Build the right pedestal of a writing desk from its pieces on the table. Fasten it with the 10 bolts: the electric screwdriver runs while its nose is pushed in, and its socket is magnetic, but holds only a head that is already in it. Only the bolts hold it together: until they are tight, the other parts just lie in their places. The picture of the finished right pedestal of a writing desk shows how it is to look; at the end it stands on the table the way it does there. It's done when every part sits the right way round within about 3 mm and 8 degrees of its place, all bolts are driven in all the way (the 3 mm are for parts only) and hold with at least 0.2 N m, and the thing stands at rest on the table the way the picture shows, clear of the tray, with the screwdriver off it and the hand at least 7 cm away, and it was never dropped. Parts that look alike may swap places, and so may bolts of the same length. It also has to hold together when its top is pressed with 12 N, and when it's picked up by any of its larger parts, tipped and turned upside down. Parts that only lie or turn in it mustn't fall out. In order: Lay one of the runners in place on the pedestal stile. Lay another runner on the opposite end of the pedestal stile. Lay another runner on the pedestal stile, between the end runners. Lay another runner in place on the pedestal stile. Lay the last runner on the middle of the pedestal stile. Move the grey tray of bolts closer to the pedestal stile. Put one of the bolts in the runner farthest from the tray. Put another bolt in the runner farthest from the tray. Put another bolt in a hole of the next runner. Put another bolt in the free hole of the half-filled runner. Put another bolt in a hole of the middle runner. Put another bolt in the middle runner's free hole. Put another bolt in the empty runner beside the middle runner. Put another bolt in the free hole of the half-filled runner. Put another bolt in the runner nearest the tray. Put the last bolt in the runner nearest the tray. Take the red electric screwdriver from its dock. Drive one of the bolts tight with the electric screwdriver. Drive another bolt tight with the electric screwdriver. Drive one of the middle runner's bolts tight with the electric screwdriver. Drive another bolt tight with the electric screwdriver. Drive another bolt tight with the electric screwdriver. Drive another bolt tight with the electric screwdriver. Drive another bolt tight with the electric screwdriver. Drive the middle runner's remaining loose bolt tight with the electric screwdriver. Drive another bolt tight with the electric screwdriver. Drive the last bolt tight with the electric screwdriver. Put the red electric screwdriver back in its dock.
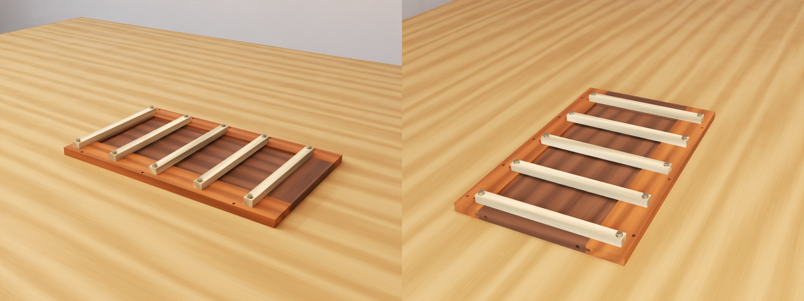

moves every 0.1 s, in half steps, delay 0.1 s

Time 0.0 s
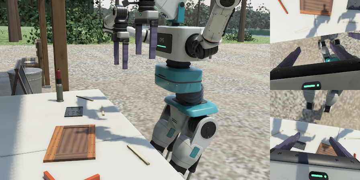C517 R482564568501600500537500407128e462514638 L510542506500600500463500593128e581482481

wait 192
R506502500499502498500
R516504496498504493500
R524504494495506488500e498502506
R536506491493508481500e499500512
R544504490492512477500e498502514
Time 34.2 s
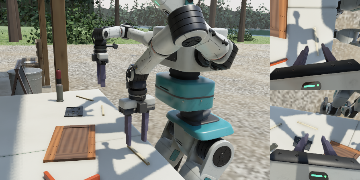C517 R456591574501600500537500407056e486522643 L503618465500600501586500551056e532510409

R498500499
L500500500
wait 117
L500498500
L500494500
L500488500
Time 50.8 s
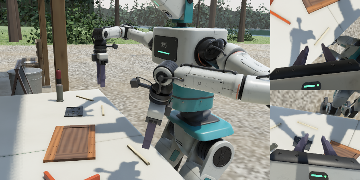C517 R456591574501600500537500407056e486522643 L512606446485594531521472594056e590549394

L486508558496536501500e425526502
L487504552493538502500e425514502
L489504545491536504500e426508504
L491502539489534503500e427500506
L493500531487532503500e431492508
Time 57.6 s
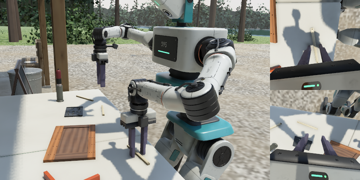C517 R456591574501600500537500407056e486522643 L505632467500600500587500549036e543556402

hold
hold
hold
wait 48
R500500494 L500494500
R501502482 L500488500
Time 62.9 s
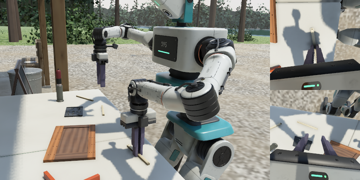C517 R456591574501600500537500407056e486522643 L505632467500600500587500549010e543556402

R502502463 L498478501502498501500
R501502444 L497466503504496501500
R500504425 L492460506510492503500
R502506411e444458426 L487460511517484505500
R504506404 L481466517525476507500
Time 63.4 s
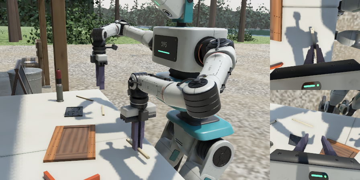C517 R456592562501600501537500407056e477516633 L504625468498600504585499552010e544553401

R505504402 L475474524533468507500
R503504407 L470478527540464507500
R503504418e469482425 L468478526544464506500
R502504436496500501500 L468478526545466504500e554500486
R502504457 L468476526546466500500
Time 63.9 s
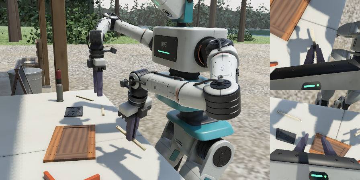C517 R457593537502600501537500407056e464508609 L497617474487593533567483572010e556553396

R501502475 L467474528547466497500
L468476526549468495500
L468474524549470495500
L470472525548472493500
L470474525549476489500
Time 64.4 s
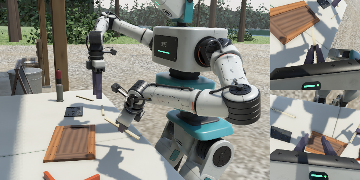C517 R457594531501600500537499407056e462507603 L488610481474571565542447574010e567556395

L470474525551478488500
L470472525552480486500
L471472523552482486500
L471470523552486484500
L471470521553488482500
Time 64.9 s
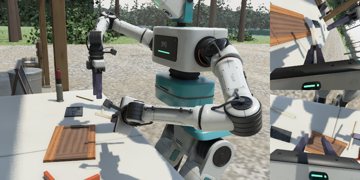C517 R457594531501600499537499407056e462507603 L479603488466538586519413546010e569565398

L474472520549492483500
L477476516544494485500
L482480512535496487500e497548532
L490488507523498492500
L495492505514500496500
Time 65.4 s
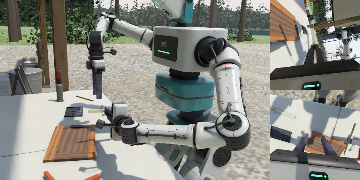C517 R457594531501600499537499407056e462507603 L473596492463505593502400506010e568579406

hold
hold
hold
hold
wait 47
R500500508 L498502499497500503500e501506504
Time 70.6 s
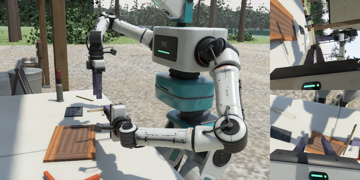C517 R457594531501600499537499407056e462507603 L472595493463500593500400500010e568581408

R498498520 L496502499492500508500
R499496541 L493506496483502516500e496506505
R498496560 L488506490475502524500
R499496579 L484508489467502528500
R499496593e544518587 L480508488461504535500
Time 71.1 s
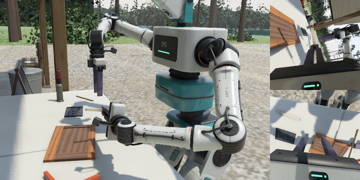C517 R457593541501600499537499407056e465509612 L470596491463509593515402515010e567582409

R497496599 L481510486458508538500
R497496599 L481510486458512538500
R499494591 L481510486461514537500
R499494579 L483510487461514535500
R498496560 L482510484459516534500
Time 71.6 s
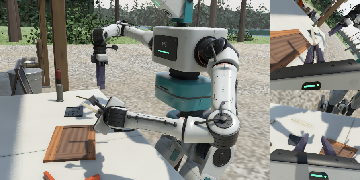C517 R457592567501600498537498407056e480518637 L465599488465531588550426546010e561577406

R497498541 L482508484459520534500
R496498520 L482508484461522535500
R498500506 L482510484462524533500
L482510484462526533500e468476497
R500500500 L483508485462526531500
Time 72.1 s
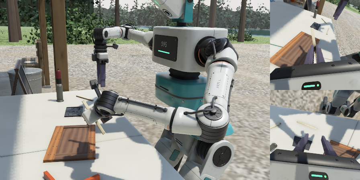C517 R456591574501600499537499407056e487523643 L460601484469552580579467552010e552572406

L484508483461528528500
L482508482461532528500
L482508482463534527500
L484508483464534525500
L484508483464536523500
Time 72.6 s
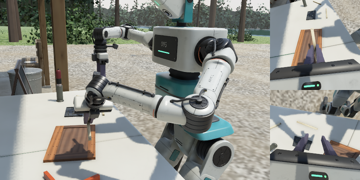C517 R456591574501600499537499407056e486523643 L455603479474570566595508530010e543566407

L482506482467538522500
L482508482467540520500
L482508482465540519500
L482506482466542517500
L482504482468544516500
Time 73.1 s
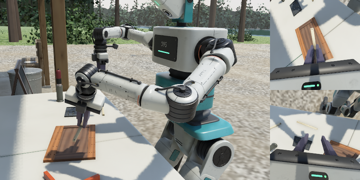C517 R456591574501600499537499407056e486523643 L450606474481585549594530486010e532561410

L485506481469546514500
L485506481470546512500
L482506482471546508500e462468525
L482506482471548506500
L482504482471548506500
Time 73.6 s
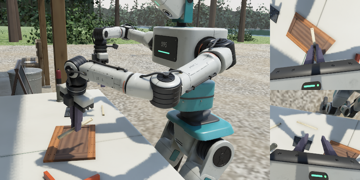C517 R456591574501600499537499407056e486523643 L445607469489595531574528439010e522553417

L485504481472548504500
L485504481475550501500
L483504481475550499500
L484512483478546498500
L485522485480540496500
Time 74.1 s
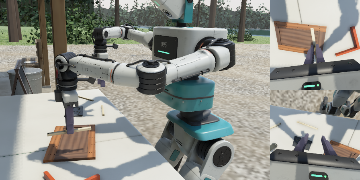C517 R456591574501600499537499407056e486523643 L441608464497599510535510407010e512547426

L491534489486530498500
L494542492490520497500
L497540495496512499500
L499534498
L500520500
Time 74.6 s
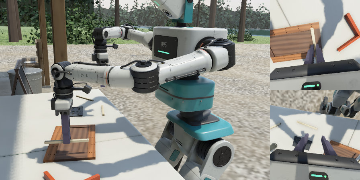C517 R456591574501600499537499407056e486523643 L439618461501600500514500401010e508548434

hold
hold
hold
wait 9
L500504500
L500508500
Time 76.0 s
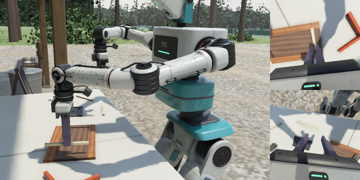C517 R456591574501600499537499407056e486523643 L439620461500600500515500401010e508550434

L501514502
L503522503
L503528503500498500500
L503528503
L503524503e502504501
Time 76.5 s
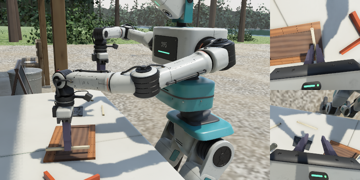C517 R456591574501600499537499407056e486523643 L440625462501600501516500401010e509552434

L501518502499500502500
L500512500
L500510500
L500506500
L500506500
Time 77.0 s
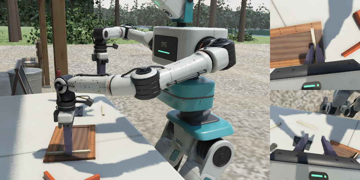C517 R456591574501600499537499407056e486523643 L440629462500600500516500401010e509553434

hold
L500506500
hold
hold
hold
hold
hold
hold
hold
hold
hold
hold
L500504500
hold
L500506500
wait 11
L500504500
L500502500
L500502500501500498520
hold
hold
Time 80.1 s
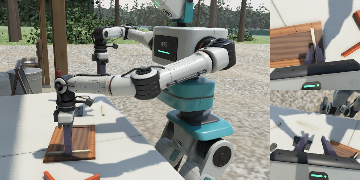C517 R456591574501600499537499407056e486523643 L440629462500600500516500401010e509553434

hold
hold
L500498500
hold
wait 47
L500494500
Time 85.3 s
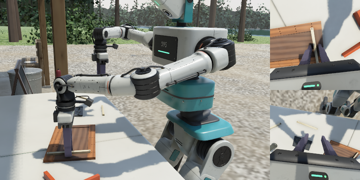C517 R456591574501600499537499407056e486523643 L440629462500600500516500401030e509553435

L500484500
L502472499
L503464497500496500526
L510462486500486500500
L518464474500478500500
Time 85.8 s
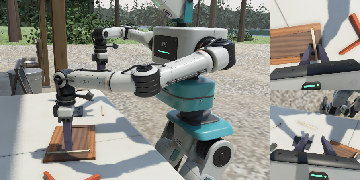C517 R456591574501600499537499407056e486523643 L440624462500600500517500401030e509551433

L530476461500466500500
L537490450500454500500
L543498444501450498500
L544500440501448498500
L545500438501446498500e548498449
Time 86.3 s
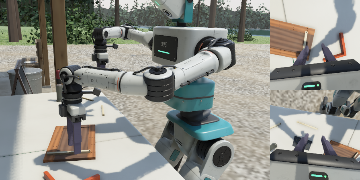C517 R456591574501600499537499407056e486523643 L450618449500600500554500416056e517550420

L545500438501444498500
L544500440501446498500
L544502442501446498500
L544502440500446500500
L545500438500446500500
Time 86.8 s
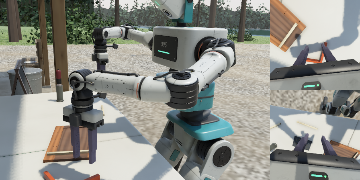C517 R456591574501600499537499407056e486523643 L462618432500600500589500455056e531551408

L545500438501446498500
L544500440501446498500
L546500440501446498500
L546500440500446500500
L544498442500446500500e550488479
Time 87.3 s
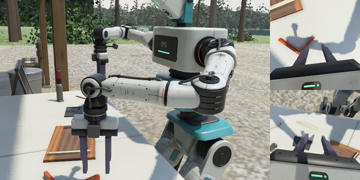C517 R456591574501600499537499407056e486523643 L474618415500600501600500506056e546551399

L544500442501446498500
L545500438499446498500
L547500438499446498500
L546498440500446500500
L544500440500446500500
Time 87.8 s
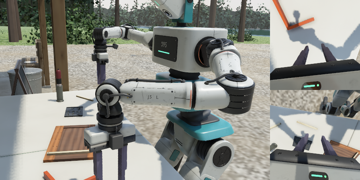C517 R456591574501600499537499407056e486523643 L487618398500600500583500556056e560548394

L544502440500446500500
L542500439500446500500
L544500440500446500500
L546502440501446498500
L546500440500448500500
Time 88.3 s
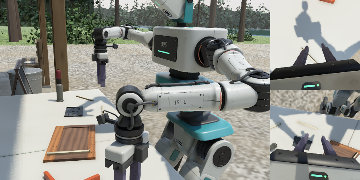C517 R456591574501600499537499407056e486523643 L499618381500600501543500590056e572546392

L544500440498448499500
L541500445498452499500
L532500453500458500500
L522500465500470500500
L517500478500482500500
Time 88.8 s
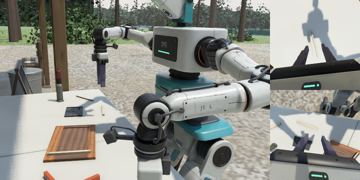C517 R456591574501600499537499407056e486523643 L509618367499600500500500600056e580544392

L509500490500492500500
hold
hold
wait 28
L500500500500498500480
L502506499
